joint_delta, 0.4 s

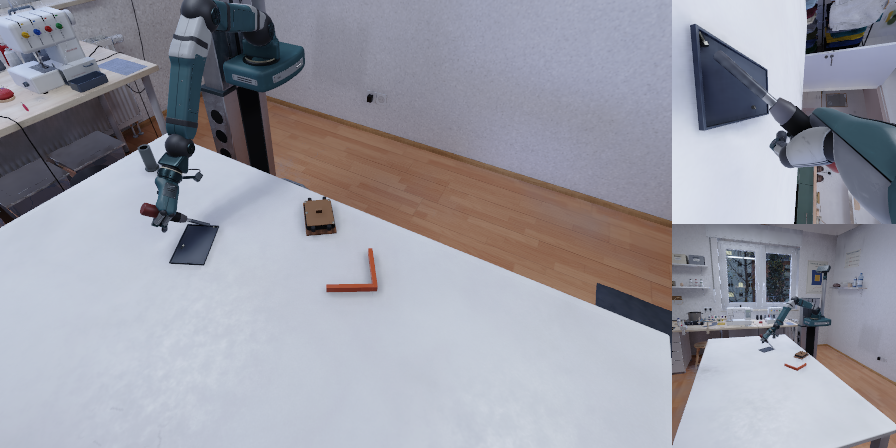R joints 79 63 82 -22 -52, 187 -717 59, -37 -54 -75, 77 -64 8, 0, tips 35 65 102, 20 40 65, 5 40 64. Torso joints 641. Base. Camera 942 -1101 780, -31 63 -71, 89 46 2

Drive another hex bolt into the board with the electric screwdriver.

R508517466576557500t500501500i501509494m500505497 B500500500
